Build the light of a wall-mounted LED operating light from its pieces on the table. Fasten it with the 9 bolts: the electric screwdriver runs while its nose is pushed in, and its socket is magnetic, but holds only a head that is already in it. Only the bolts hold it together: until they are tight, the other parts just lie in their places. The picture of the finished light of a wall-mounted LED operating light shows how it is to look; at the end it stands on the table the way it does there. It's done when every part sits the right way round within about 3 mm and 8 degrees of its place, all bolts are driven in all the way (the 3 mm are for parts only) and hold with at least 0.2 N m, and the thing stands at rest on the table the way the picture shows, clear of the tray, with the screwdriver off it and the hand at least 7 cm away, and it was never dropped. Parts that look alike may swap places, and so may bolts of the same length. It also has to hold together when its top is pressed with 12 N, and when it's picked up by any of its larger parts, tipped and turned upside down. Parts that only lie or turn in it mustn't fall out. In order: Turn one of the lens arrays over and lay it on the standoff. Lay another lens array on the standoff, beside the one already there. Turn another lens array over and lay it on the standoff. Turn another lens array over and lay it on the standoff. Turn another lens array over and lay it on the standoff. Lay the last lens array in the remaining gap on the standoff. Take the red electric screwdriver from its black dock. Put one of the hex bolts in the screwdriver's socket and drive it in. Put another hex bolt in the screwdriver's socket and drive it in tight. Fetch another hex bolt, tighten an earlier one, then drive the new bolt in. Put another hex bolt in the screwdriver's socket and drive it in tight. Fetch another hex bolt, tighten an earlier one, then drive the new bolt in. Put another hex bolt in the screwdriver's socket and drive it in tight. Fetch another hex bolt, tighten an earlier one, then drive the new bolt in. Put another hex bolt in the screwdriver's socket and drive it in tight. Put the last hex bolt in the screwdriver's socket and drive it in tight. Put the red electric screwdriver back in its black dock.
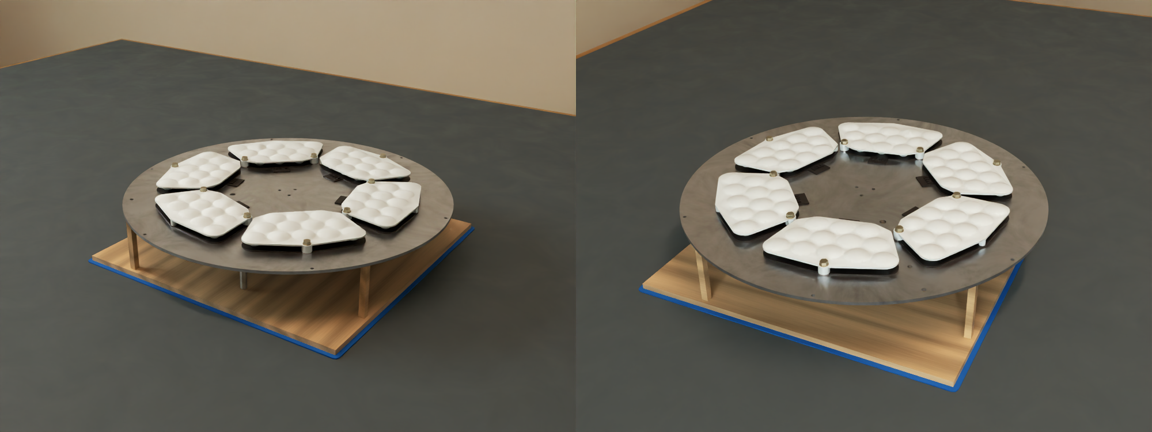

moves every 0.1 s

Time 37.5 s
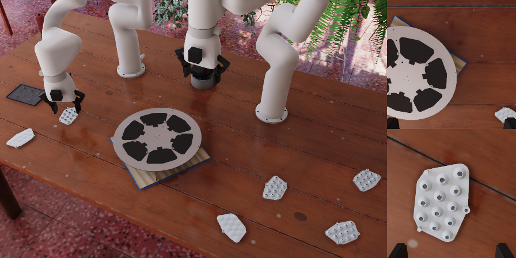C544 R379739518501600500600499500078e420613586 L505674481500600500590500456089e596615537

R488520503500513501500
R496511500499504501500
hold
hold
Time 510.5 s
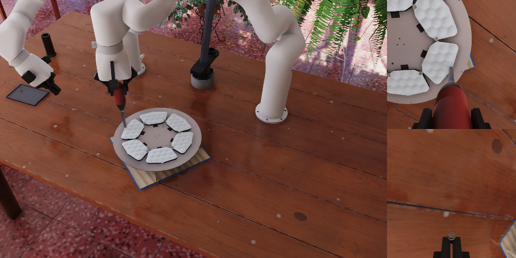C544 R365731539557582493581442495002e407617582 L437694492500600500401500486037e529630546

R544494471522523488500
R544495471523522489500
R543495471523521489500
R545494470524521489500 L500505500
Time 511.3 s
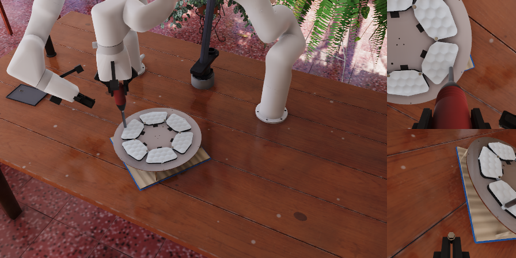C544 R404726514578562502535459415002e411620572 L438694492499600500401499486037e530630547

R541497474525515491500e506508481 L500505500
R537496476523513492500
R529497481519511494500
R519498487513507497500 L500505500
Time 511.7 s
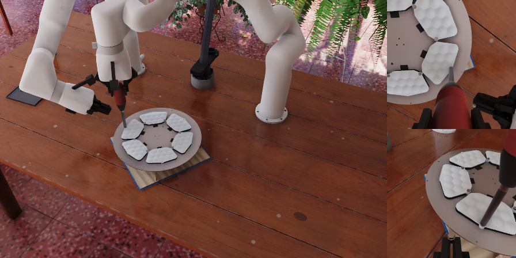C544 R422725503586551506510494401002e413623566 L437694492499600500401499486037e529630547

R509498493507504498500
hold
hold
hold
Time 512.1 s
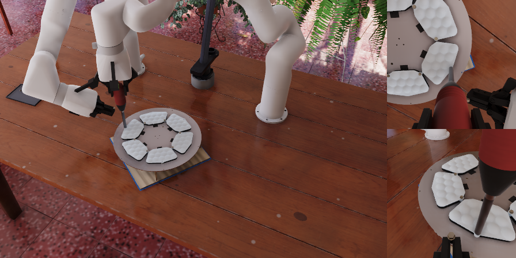C544 R424724501587549506506500400002e413623564 L437694492499600500401499486037e529630547

hold
L501505501
R500500500
L500504500
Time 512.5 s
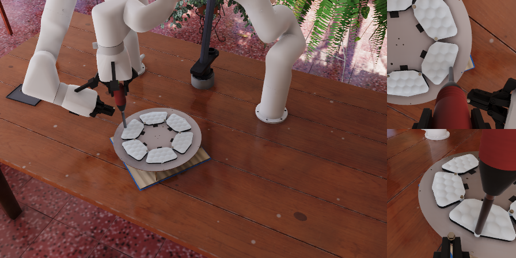C544 R424724501587549506506500400002e413623565 L438694493499600500401499486037e530630547

hold
L500505500
hold
hold
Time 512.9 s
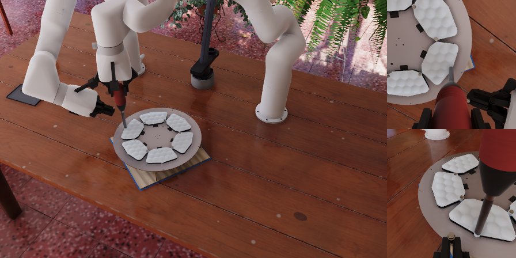C544 R424724501587549506506500400002e413623565 L437695492499600500401499486037e529630547

hold
hold
hold
L500505500
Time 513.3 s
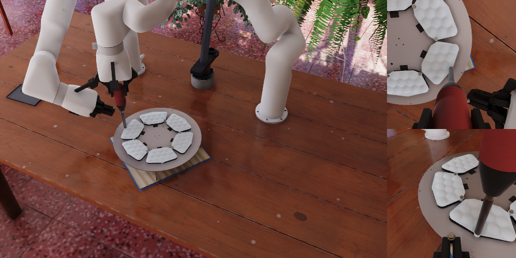C544 R424724501587549506506500400002e413623565 L437695492499600500401499486037e529630547

hold
hold
L500503500
L500499500e499502504
